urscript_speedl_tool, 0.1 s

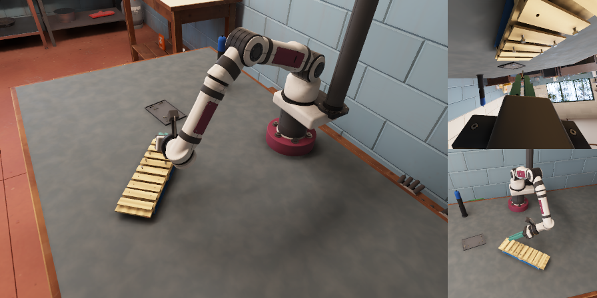R -161 594 734, -33 45 83, -94 -23 -25, 6. Camera 685, 3 66 75, 100 -4 0

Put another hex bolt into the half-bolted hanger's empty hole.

speedl(in_tool([0.107, 0.051, -0.173, -0.55, -0.64, -0.52]), a=5)
rq_move(255)
